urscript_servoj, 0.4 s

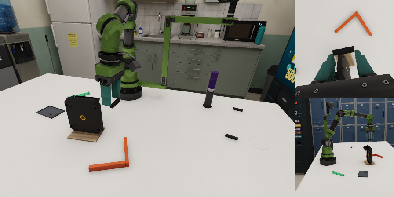R joints -28 26 -16 80 -24 91 79, 445 115 214, 0 -7 -100, 100 -6 1, 48. Camera 877 353 468, -86 -22 -47, -26 96 3
servoj([-0.4830, 0.4535, -0.2856, 1.3899, -0.4157, 1.5883, 1.3733])
rq_move(124)

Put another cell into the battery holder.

servoj([-0.4721, 0.3778, -0.3612, 1.4541, -0.4083, 1.6245, 1.5740])
rq_move(136)
